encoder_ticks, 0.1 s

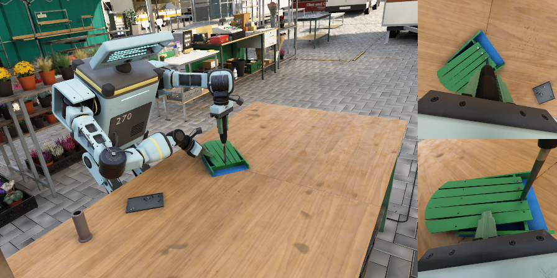R joints 88 17 -87 103 -147 46 36, 479 124 807, 38 67 -64, 87 -49 1, 0. L joints 115 23 -75 81 -95 102 58, 572 114 960, -1 -1 -100, 0 -100 1, 33. Torso joints 387. Base. Camera 1285 -902 1484, -56 72 -41, 81 58 -9
3049,2238,1052,3221,374,2575,2459,0,3352,2306,1193,2971,965,3212,2704,33,387,0,0,2048

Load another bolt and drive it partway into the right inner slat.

3049,2237,1050,3218,376,2576,2459,0,3359,2304,1193,2970,966,3220,2705,0,387,0,0,2048
